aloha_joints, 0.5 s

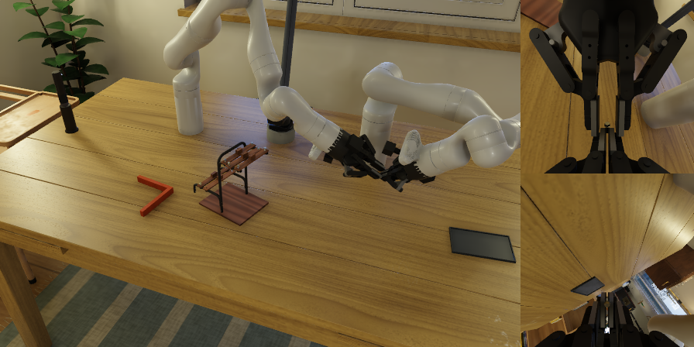R joints 59 51 5 86 -94 42 -89, 303 364 141, -20 80 -57, -88 10 46, 18. L joints 104 -93 78 106 42 103 46, 302 401 130, -43 -59 -68, -88 10 46, 2. Camera 1344 449 814, -77 -30 -57, -36 93 -1
[1.807, -1.631, 1.365, 1.859, 0.728, 1.794, 0.797, 0.02, 1.025, 0.898, 0.095, 1.504, -1.649, 0.725, -1.554, 0.21]

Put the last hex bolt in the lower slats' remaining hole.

[1.807, -1.631, 1.365, 1.859, 0.728, 1.794, 0.797, 0.07, 1.025, 0.898, 0.095, 1.504, -1.649, 0.725, -1.554, 0.00]
